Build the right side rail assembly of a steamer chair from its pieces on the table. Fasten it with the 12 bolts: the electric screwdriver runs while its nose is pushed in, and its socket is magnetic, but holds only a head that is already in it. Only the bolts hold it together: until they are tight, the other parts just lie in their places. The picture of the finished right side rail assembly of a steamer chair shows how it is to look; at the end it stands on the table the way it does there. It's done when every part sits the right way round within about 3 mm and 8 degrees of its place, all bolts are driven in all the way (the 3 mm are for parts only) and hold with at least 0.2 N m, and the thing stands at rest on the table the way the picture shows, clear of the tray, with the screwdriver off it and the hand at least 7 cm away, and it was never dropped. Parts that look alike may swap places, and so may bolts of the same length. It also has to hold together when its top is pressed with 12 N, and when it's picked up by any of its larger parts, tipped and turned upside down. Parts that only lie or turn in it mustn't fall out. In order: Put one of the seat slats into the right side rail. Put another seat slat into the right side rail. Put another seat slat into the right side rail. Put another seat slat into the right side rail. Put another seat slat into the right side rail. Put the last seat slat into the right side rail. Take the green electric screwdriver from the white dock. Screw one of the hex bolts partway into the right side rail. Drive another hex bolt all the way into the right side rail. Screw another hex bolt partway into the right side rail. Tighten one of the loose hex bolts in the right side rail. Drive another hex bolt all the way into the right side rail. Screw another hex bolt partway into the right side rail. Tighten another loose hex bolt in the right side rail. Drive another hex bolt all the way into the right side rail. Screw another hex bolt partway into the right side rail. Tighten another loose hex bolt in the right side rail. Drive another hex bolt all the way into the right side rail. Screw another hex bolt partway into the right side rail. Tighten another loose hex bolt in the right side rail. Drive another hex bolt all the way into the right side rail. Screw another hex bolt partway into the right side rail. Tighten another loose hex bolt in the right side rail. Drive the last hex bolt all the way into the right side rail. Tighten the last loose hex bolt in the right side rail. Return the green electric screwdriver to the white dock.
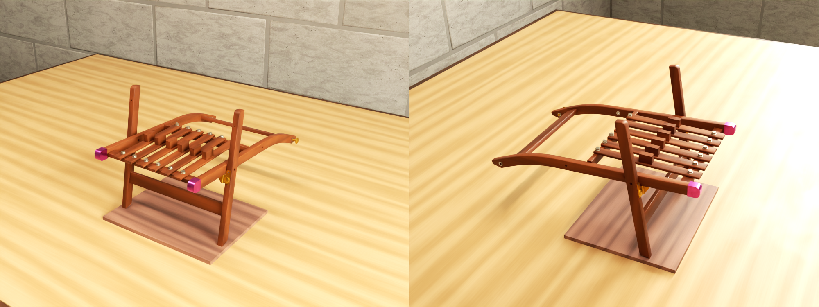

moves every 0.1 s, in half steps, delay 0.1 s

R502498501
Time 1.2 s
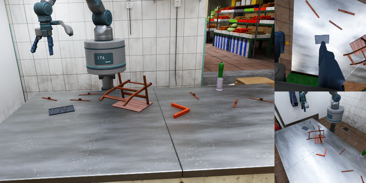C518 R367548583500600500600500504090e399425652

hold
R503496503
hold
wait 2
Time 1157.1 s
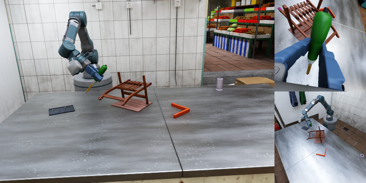C518 R446581562573568492494494400025e398498654

R587426504502498467500
R590428506502498465500
R590430506502498465500
R588432506500500463500
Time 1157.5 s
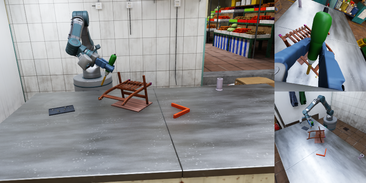C518 R465567563586550493494497400025e402498655

R584436507499500461500
R576448507501500459500
R564464503501500461500
R548488503500500467500
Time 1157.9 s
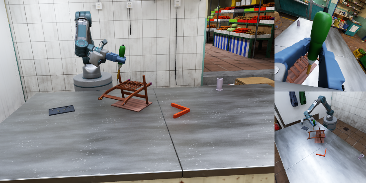C518 R484555564597523494494500400025e408500653

R531510503500500475500
R517532504501500485500
R507542503
R501536504500500498500
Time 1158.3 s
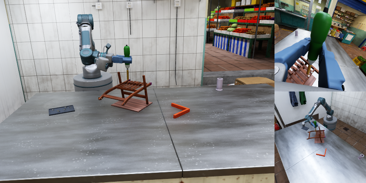C518 R490557564599509494493501400025e410504649

R499526504
R499512502
hold
hold
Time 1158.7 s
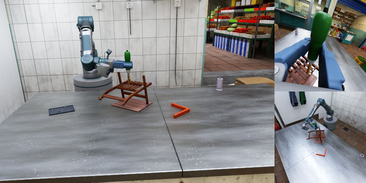C518 R490564564599508494494500400025e411506647

hold
hold
hold
hold
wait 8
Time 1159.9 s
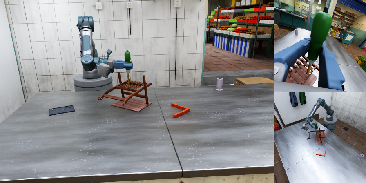C518 R490564564599508494494500400025e411506647

hold
hold
hold
hold
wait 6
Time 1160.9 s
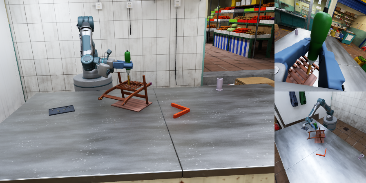C518 R490564564599508494494500400025e411506647

hold
hold
hold
hold
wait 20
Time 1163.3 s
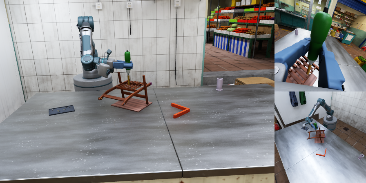C518 R490564564599508494494500400025e411506647

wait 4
R497496503
R491500504
R486504503
R488504503
R492504502
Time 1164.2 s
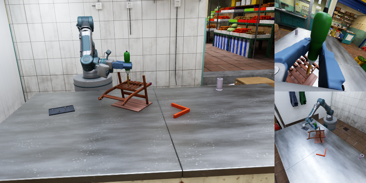C518 R489565564599508494493500400025e410507646

hold
hold
hold
hold
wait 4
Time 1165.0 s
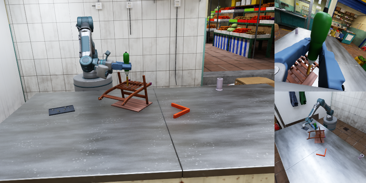C518 R488566564599508494494500400025e410507646

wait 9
R499498502
R499502502
hold
R498500500
hold
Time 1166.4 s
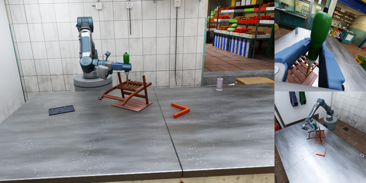C518 R488566564599508494494500400025e410507646

R497498503
hold
R497498505
R499500502
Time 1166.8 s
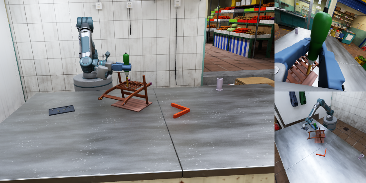C518 R488567564599508494493500400025e410507646

R499500502
R499500502
R499500502
R499500502
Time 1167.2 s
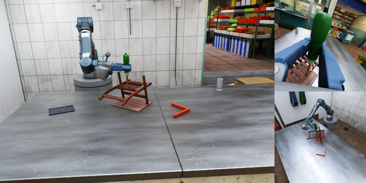C518 R488568564599509494494501400025e410508645

R499500502
R499496502
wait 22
R499498502
R499500502
R499502502
R499504502
R499506502
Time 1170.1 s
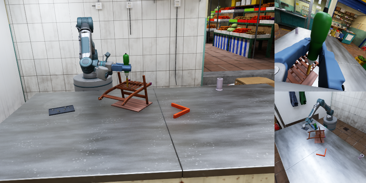C518 R488568564599508494493500400025e410508645

R500506502
R500506502
hold
R499506502
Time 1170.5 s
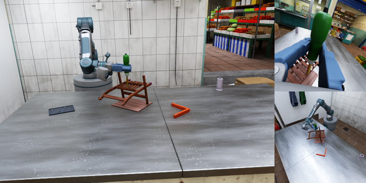C518 R488568564599509494494501400025e410508645

hold
hold
hold
hold
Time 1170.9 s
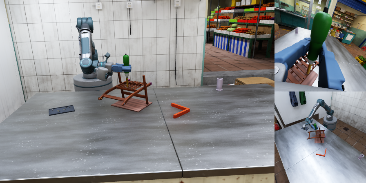C518 R488569564599508494494501400025e410508645

hold
hold
hold
hold
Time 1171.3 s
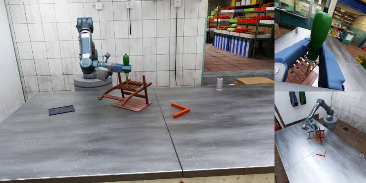C518 R488569564599508494494501400025e410508645

hold
R499504502
hold
hold
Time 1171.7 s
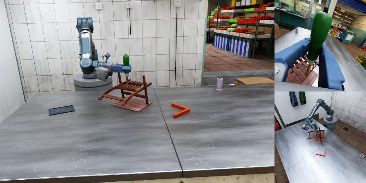C518 R488569564599508494494501400025e410508645

R500506502
hold
hold
hold
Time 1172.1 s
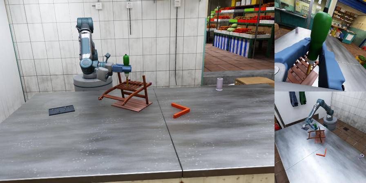C518 R488569564599509494494501400025e410508645

hold
R499504502
hold
hold
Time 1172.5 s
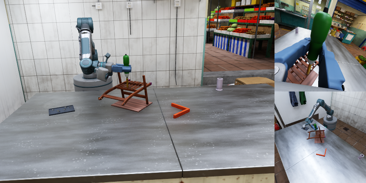C518 R488569564599508494494501400025e410508645

hold
hold
R499506502
hold
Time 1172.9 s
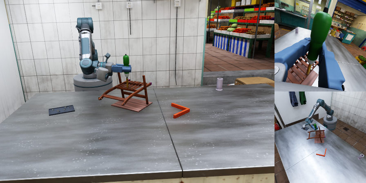C518 R488569564599508494494501400025e410508645

hold
hold
hold
hold
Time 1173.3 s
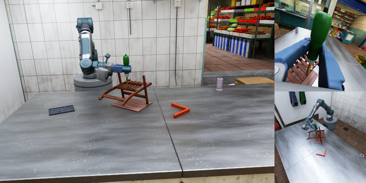C518 R488569564599508494494501400025e410509644

hold
hold
hold
R498506500
